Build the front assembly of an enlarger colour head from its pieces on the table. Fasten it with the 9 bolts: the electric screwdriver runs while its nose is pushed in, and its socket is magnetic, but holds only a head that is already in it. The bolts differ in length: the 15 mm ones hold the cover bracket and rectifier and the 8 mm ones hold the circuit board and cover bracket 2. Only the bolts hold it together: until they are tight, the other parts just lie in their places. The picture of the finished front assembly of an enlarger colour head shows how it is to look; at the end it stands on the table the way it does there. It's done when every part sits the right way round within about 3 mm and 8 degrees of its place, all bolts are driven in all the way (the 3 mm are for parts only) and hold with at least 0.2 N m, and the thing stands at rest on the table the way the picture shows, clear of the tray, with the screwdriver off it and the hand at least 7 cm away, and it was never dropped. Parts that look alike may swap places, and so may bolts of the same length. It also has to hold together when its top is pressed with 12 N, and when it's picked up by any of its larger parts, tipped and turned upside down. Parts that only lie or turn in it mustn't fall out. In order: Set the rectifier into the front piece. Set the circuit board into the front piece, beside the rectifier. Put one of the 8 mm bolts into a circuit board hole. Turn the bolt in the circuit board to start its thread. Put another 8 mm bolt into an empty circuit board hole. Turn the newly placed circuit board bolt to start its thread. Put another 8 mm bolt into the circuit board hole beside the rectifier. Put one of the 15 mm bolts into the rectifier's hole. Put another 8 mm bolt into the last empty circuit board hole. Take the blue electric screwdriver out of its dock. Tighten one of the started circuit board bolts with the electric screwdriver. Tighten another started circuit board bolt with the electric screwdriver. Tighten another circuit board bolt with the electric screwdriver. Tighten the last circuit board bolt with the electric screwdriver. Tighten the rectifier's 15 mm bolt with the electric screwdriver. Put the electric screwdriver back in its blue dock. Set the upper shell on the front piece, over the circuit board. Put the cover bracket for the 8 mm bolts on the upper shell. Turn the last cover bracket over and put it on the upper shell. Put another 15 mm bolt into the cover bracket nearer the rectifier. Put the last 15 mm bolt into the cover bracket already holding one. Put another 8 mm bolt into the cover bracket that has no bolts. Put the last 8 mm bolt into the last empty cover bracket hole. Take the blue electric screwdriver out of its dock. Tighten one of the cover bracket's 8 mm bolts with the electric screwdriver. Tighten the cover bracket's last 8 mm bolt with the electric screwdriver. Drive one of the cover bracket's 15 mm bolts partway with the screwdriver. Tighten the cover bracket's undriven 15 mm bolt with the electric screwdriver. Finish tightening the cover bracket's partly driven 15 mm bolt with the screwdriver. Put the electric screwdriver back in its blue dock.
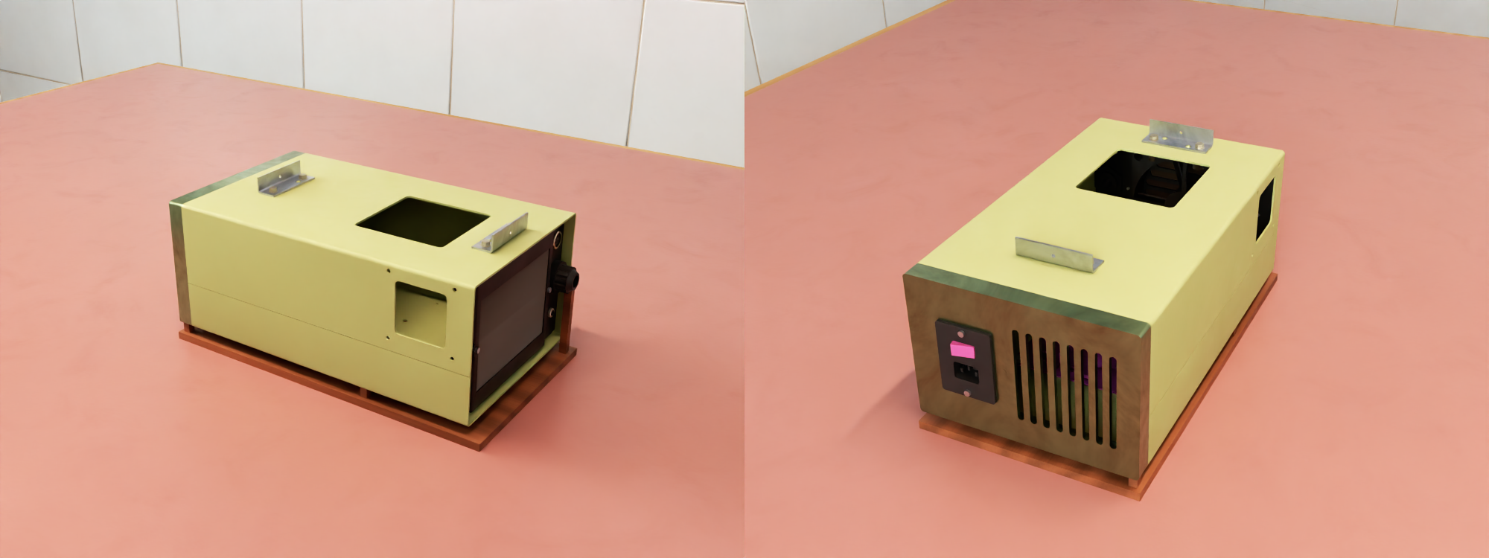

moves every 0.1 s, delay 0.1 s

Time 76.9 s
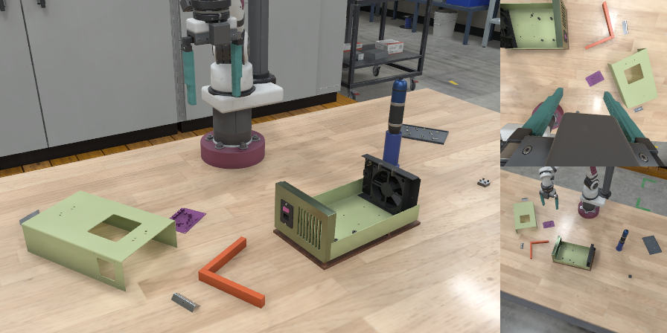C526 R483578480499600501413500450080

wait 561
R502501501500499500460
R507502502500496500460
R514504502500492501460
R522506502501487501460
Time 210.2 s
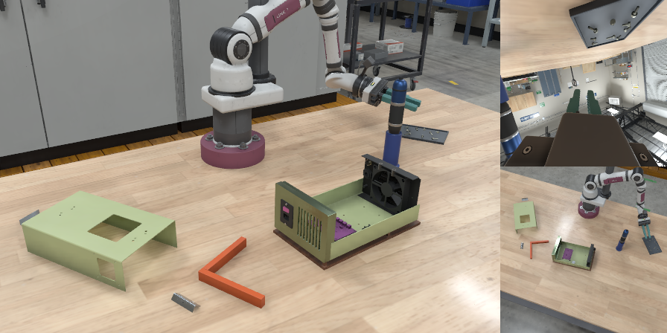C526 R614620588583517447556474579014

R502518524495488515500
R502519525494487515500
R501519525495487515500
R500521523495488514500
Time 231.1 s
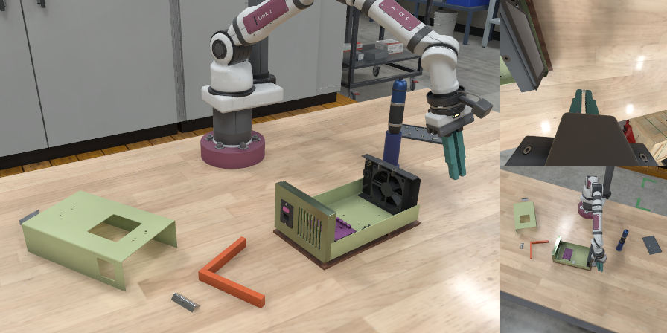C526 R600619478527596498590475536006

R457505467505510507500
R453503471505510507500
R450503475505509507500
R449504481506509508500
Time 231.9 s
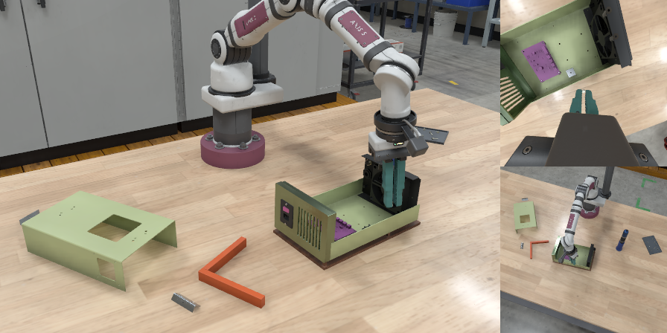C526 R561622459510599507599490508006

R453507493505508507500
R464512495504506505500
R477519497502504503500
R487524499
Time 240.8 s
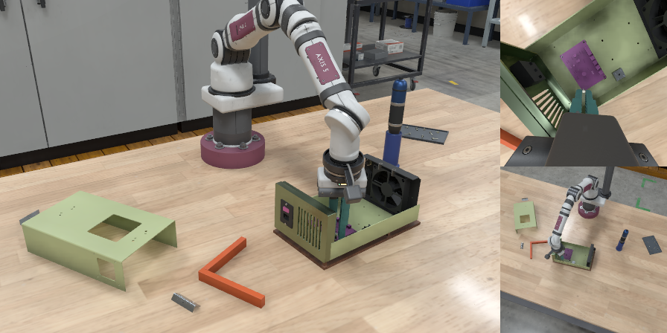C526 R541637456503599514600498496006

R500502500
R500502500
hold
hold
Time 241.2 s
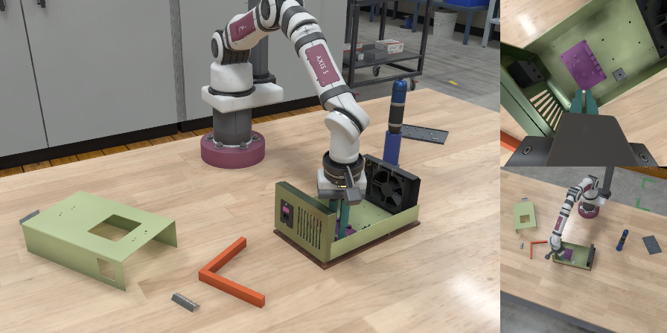C526 R541638456503599514600498496006

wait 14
R500501500
hold
R500502500
hold
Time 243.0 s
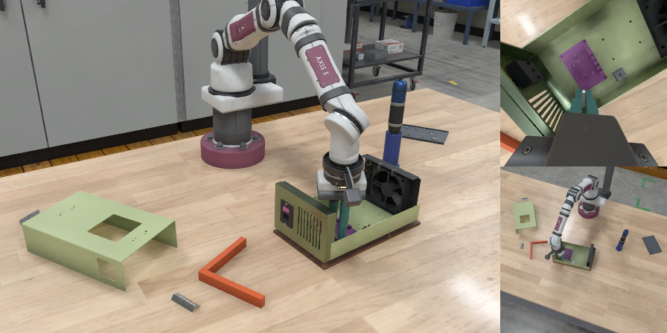C526 R541639456503599514600498496006

hold
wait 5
R500501500499500500515
R500501500499500500506
hold
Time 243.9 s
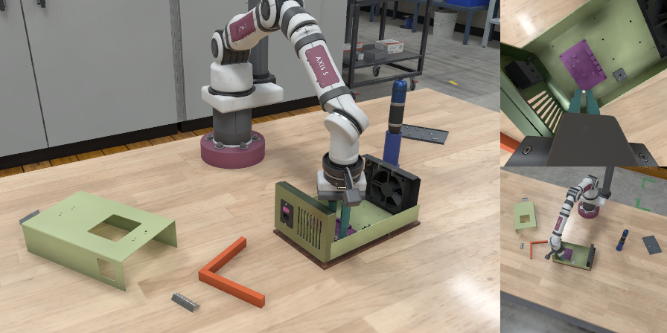C526 R541639456503599513600497496021

hold
hold
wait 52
R500499501498500500500
R500498502494500501500
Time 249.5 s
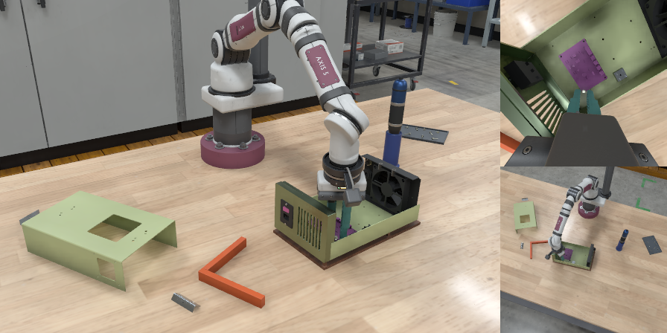C526 R541639456503599513600497496012

R500498503491500502500
R500498503491500501500
hold
R500499500498500500500
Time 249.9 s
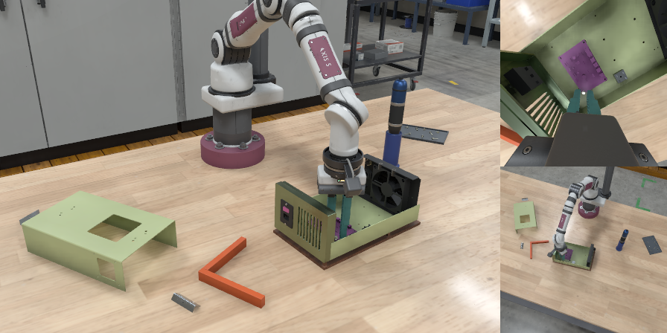C526 R541638457502600501600498496012

R501500500
hold
hold
hold
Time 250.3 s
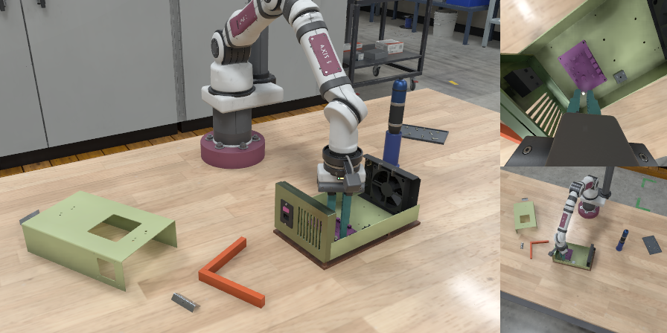C526 R541638457502600501600498496012

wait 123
R499500500500488499500
R499500500500467499500
R500500500499451499500
R501500500498445499500
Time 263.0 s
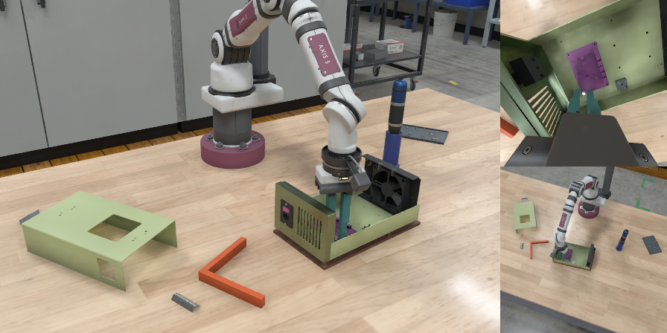C526 R540638457503600501594497535012

R500500500499444499500
R500500500499443499500
R500500500499444499500
R500500500499444498500
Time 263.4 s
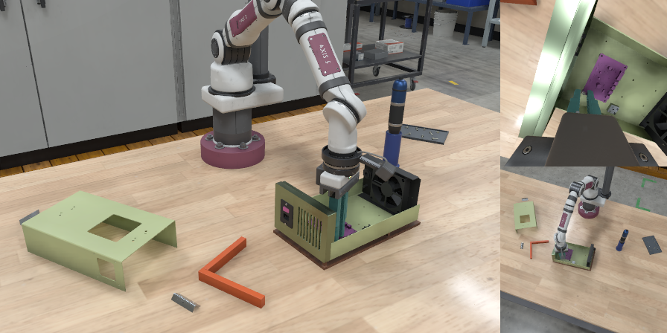C526 R540638457503600501541497591012

R500500500499444498500
R500500500499444499500
R500500500499444499500
R500500500499443499500
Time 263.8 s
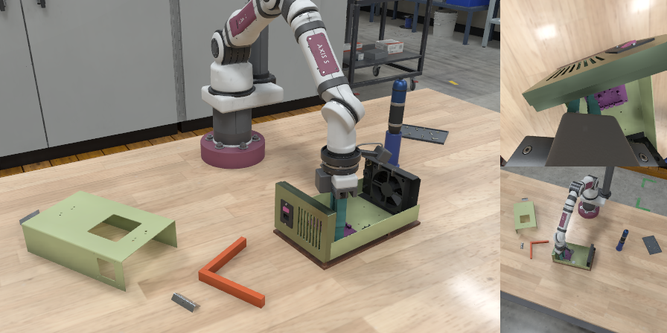C526 R540638457504600503464499593012

R500500500499443499500
R500500500499444499500
R500500501499444499500
R500500500499444499500
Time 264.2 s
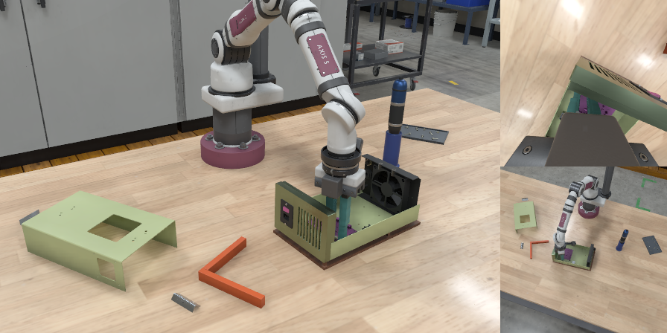C526 R540638456503600504408501538012

R500500500499444499500
R500500500499444498500
R500500501499455499500
R500500500499476500500
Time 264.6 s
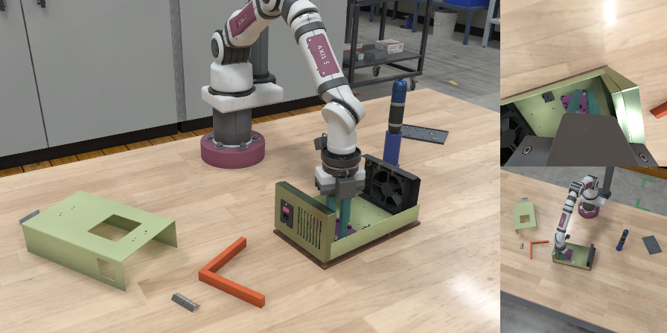C526 R540638456502600504406503466012

R500500500
R500500500500500500500
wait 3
R499500500
hold
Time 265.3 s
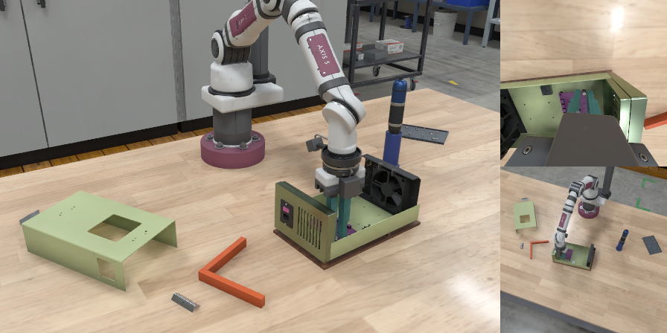C526 R540638456502600504408503460012

R499500500500500500488
hold
hold
hold
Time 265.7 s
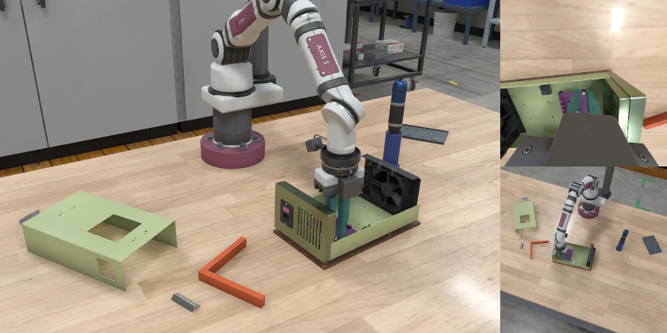C526 R540638456502600504408503460006

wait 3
R500501500
R500502500500510500500
R500502500501530501500
R500502500501547501500
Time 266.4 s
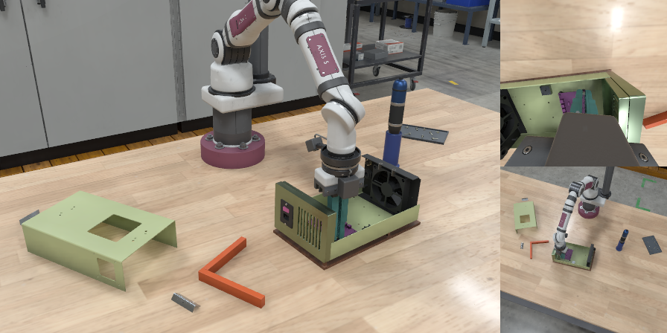C526 R540638456502600504405503469005

R500502500501554501500
R500502500501555501500
R500502500501555501500
R500502499501555501500
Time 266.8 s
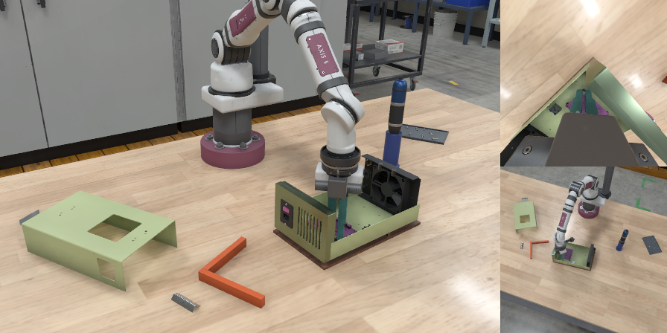C526 R539638456503600504409501542005

R499502499501555501500
R499502499501555501500
R499502499501555501500
R499502500501555502500
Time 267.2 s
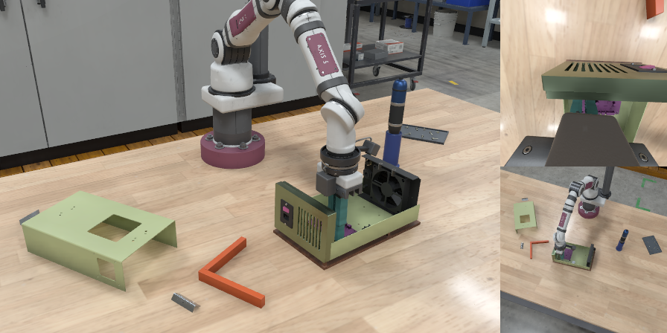C526 R540638457504600503464498593005

R499502500501555502500
R499502500501555502500
R499502500501555501500
R499502500501555502500
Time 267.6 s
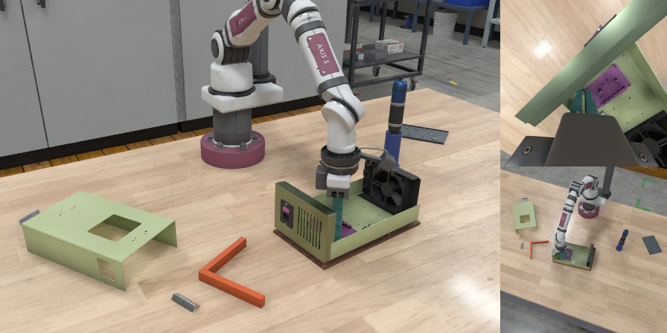C526 R540638457504600502539497592005

R499502500501555502500
R499502500502555502500
R499502500501555501500
R499502500501555502500
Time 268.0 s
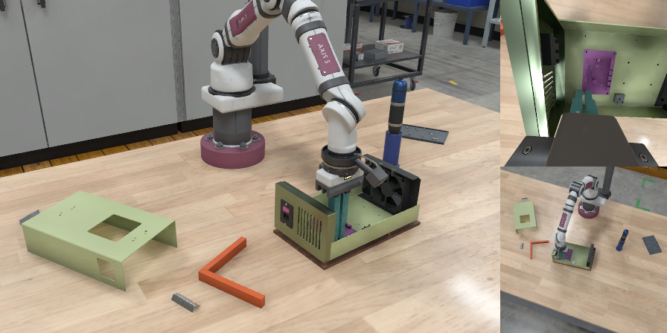C526 R541638457503600501592496539005

R499502501501555502500
R499502501502555502500
R499502501502555501500
R499502501502555502500
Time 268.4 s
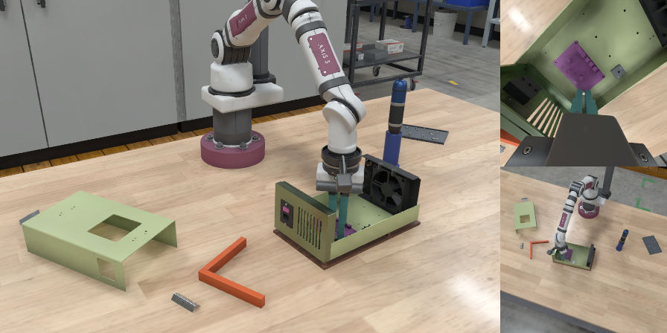C526 R541638457502600501593499463005

R499502501502556502500
R499502501502556502500
R500502501501555501500
R500502500501555501500
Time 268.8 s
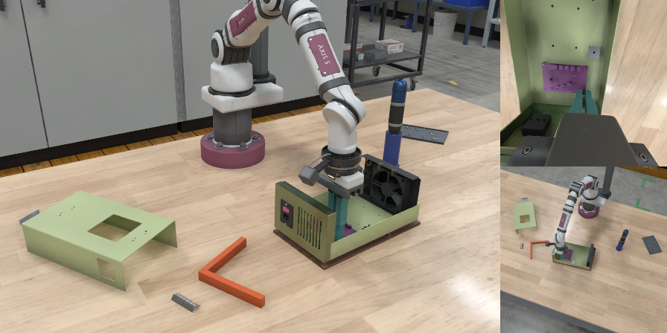C526 R541638456501600502540501409005

R500502500502555501500
R500502500502555501500
R500502500502555501500
R500501500501546501500
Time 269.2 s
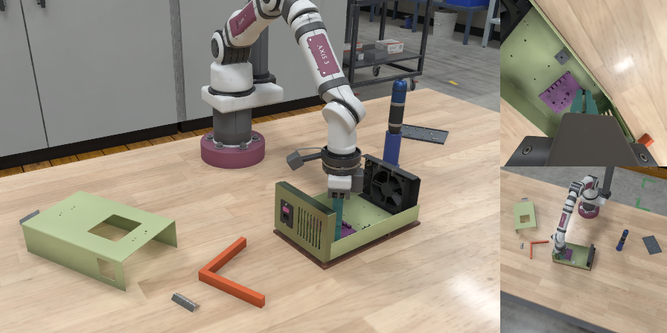C526 R540638456501600503466503406005

R500501500501525501500
R500500500500508500514
R500500500500501500507
hold
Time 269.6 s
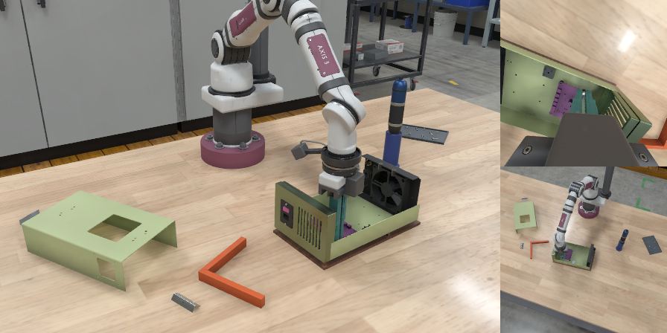C526 R540638456501600504438504422005

hold
R500500500500490500500
R499500500499469499500
R500500500499452499500
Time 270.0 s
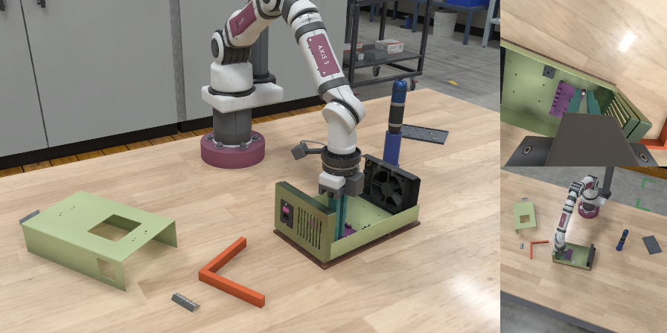C526 R540638456501600504446503416012

R500500500499445499500
R500500500499443499500
R499500500499443498500
R500500500498443498500
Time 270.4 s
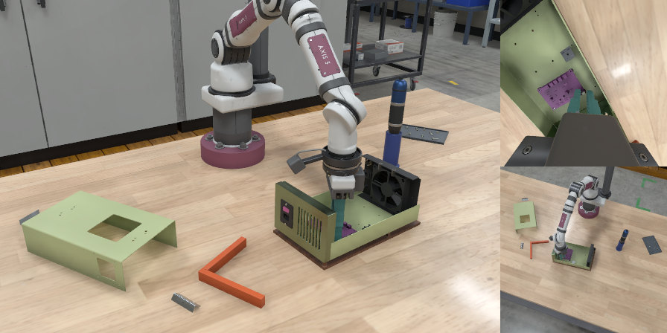C526 R541638456500600503520503402012

R500500500498444499500
R500500500498443499500
R500499499499443499500
R500499499499444499500
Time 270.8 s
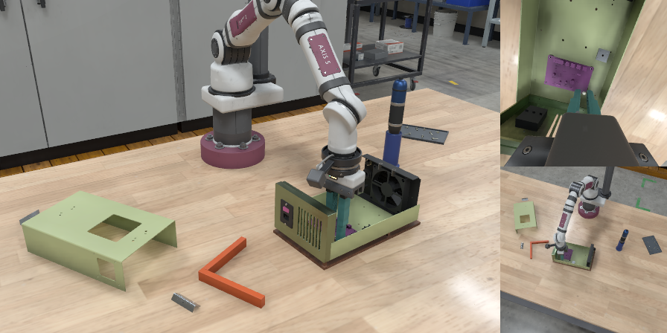C526 R541638457501600501585500447012

R500500500499444498500
R500500500499444498500
R500500500499443498500
R500500500498443499500
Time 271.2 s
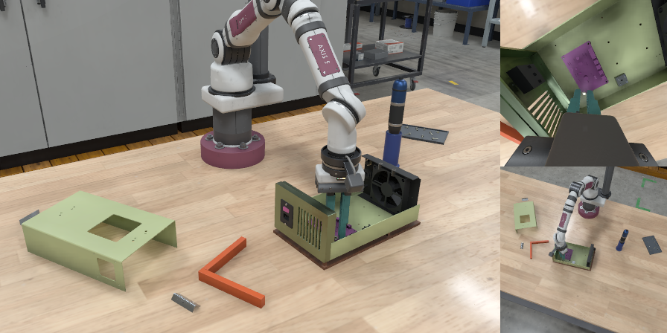C526 R540638457503600501597497523012

R500500500498444499500
R501500500499454499500
R500500500500474499500
R500500500
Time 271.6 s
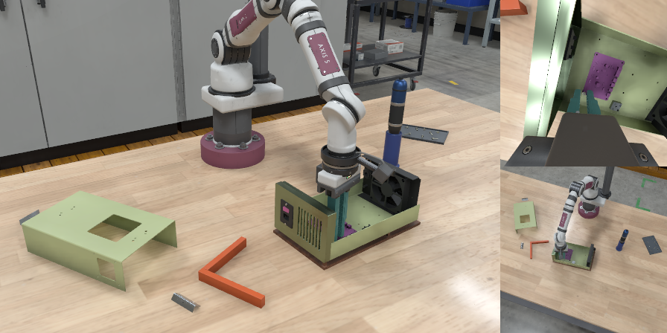C526 R540638457503600501559497581012

hold
hold
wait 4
R501500500500500500488
hold
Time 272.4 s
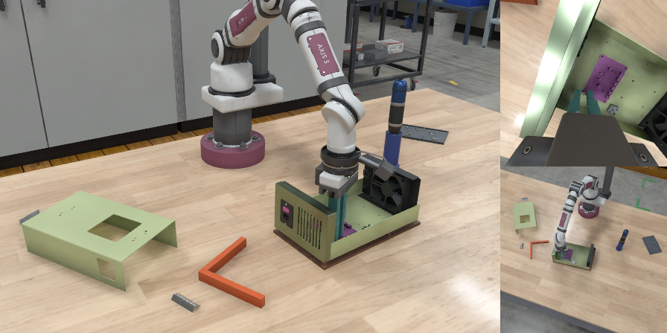C526 R540638457504600502557497582012

hold
hold
hold
R500501500
R500502500500505500500
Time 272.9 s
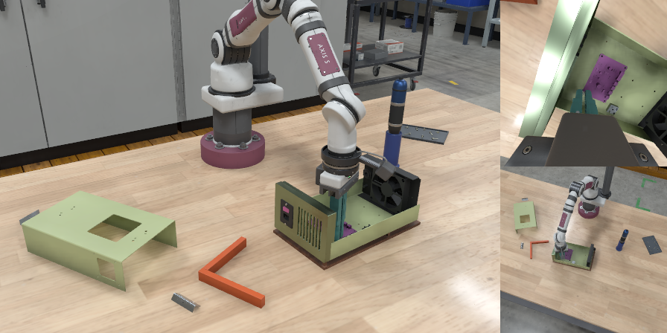C526 R540638457504600502557497582005

R500502500500524501500
R500502500501544501500
R500502500501555501500
R500502500501557501500
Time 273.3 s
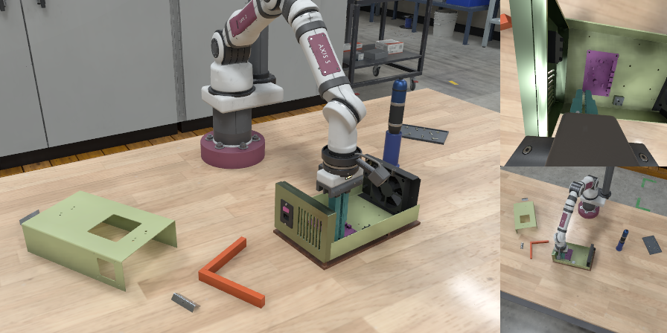C526 R540638457503600501590497544005

R500502500501557501500
R500502500502557501500
R500502500502558501500
R500502500501558502500
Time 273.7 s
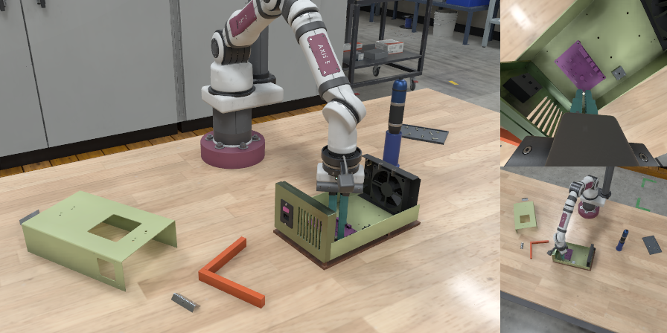C526 R541638457502600501594499466005

R500502501501557502500
R500502501501557501500
R500502500501557501500
R500502500502558501500
